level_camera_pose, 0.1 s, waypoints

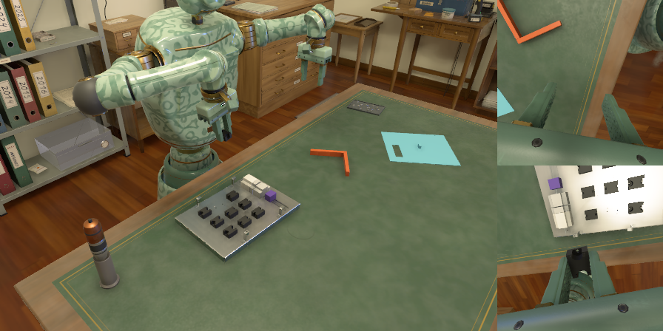R -73 536 939, 12 98 12, -66 18 -73, 24. L 225 525 1308, 0 100 -1, -74 0 67, 60. Base. Camera 775, 0 57 82, 100 1 0
R482634485512598512434518427024 L556631577500600499426500567060 B500500500

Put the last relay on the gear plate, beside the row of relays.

R474632483501600500433501426000 L556631577499600499426500567060
